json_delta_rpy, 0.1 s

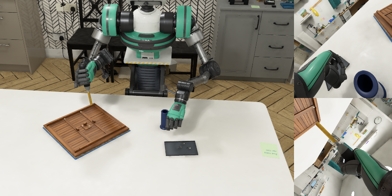R 565 -307 283, 38 -91 -13, 91 40 -12, 0, tips 36 65 102, 20 37 69, 5 35 70, -8 29 68, -21 28 68. L 587 155 50, 14 -9 -99, -94 30 -16, 0, tips 17 -38 105, 20 -51 108, 7 -44 64, -10 -43 57, -22 -42 52. Base. Camera 1855 156 1027, -84 -7 -53, -9 100 0

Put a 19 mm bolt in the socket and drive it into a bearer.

{"right": {"position": {"x": 4.1, "y": 21.8, "z": 1.9}, "rotation": {"roll": 2.5, "pitch": -2.2, "yaw": -1.7}}, "left": {"position": {"x": -2.1, "y": -2.1, "z": 12.4}, "rotation": {"roll": -1.5, "pitch": 0.8, "yaw": 0.0}}}
